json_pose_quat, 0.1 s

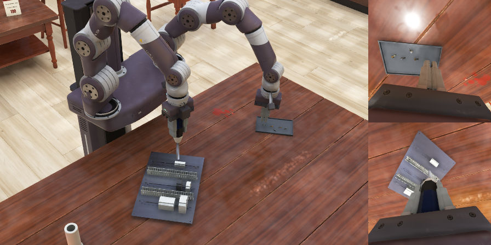R 350 -129 209, 0 0 -100, 26 97 0, 33. L 462 288 49, -5 2 -100, -92 -39 4, 4. Base. Camera 1071 -1062 1218, -46 62 -64, 80 60 1
{"right": {"position": [0.350, -0.129, 0.209], "rotation": [0.002, 0.129, 0.992, 0.001], "gripper": 0.033}, "left": {"position": [0.462, 0.288, 0.049], "rotation": [0.005, 0.832, -0.554, -0.028], "gripper": 0.004}, "base": [0.000, 0.000, 0.000]}

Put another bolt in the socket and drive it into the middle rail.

{"right": {"position": [0.350, -0.129, 0.210], "gripper": 0.000}, "left": {"position": [0.458, 0.289, 0.050], "rotation": [0.005, 0.875, -0.482, -0.038], "gripper": 0.007}}
